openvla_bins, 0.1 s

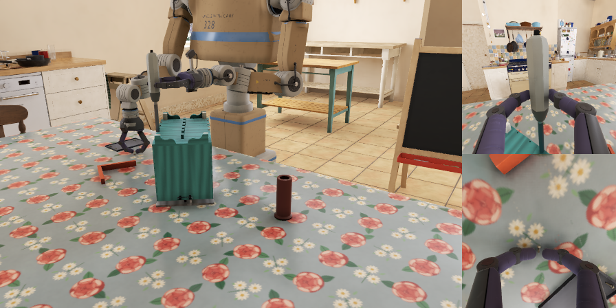R -374 -2 1487, 2 94 34, -98 -4 18, 8, tips 0 -12 130, 0 12 130. L -213 -198 1083, -79 23 -57, -61 -25 75, 23, tips 0 21 145, 0 -19 146. Base. Camera 494, -1 -94 -33

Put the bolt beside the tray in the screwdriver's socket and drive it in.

129 130 128 128 128 128 16 128 128 128 128 128 128 128 128 128 128 128 128 17 128 128 128 128 128 128 128 128 128
